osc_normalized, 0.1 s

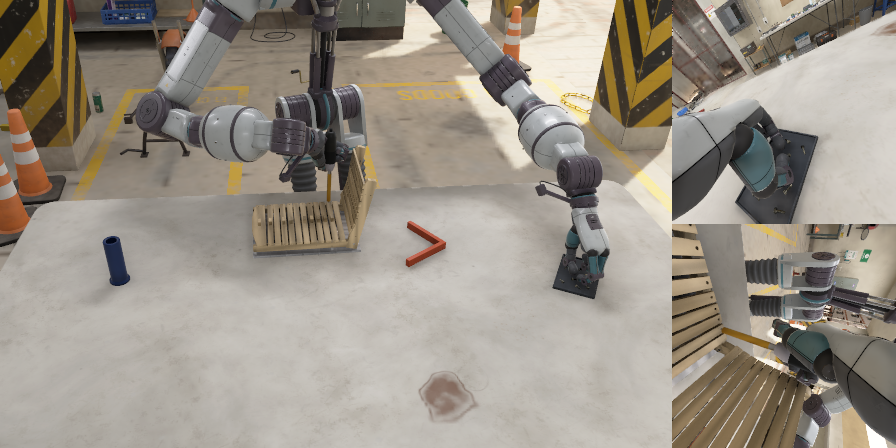R 334 -88 157, 29 84 -47, -96 27 -11, 0, tips 84 118 98, 32 61 102, 7 50 88. L 849 251 11, 4 -11 -99, -99 13 -5, 1, tips 25 -43 133, 27 -74 135, 8 -54 93. Base. Camera 1711 -815 966, -75 37 -54, 44 90 0

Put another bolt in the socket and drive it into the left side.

[-0.001, 0.001, -0.003, 0.000, 0.000, 0.000, 1.00, 0.000, 0.000, 0.000, 0.000, 0.000, 0.000, 0.000, 0.000, 0.000, -0.002, -0.003, -0.013, 0.000, 0.000, 0.000, 0.98, 0.000, 0.000, 0.000, 0.000, 0.000, 0.000, 0.000, 0.000, 0.000, 0.000, 0.000, 0.000]
